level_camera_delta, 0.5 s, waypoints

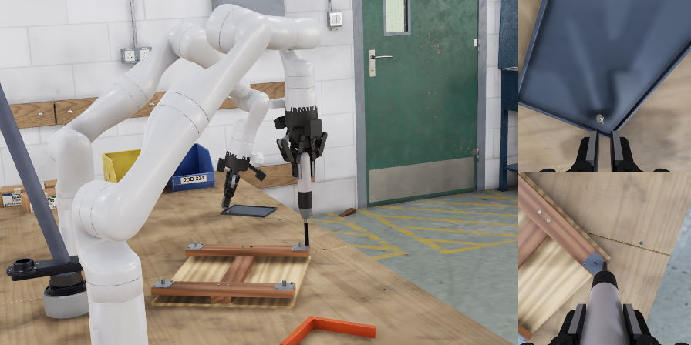R 86 354 1684, 0 100 2, 83 -1 56, 32. L -127 541 2153, -31 95 -2, 8 0 -100, 10. Camera 584, -1 21 98, 100 5 0

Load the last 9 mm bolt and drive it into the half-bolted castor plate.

R499506499499500501468 L500500500500500500500
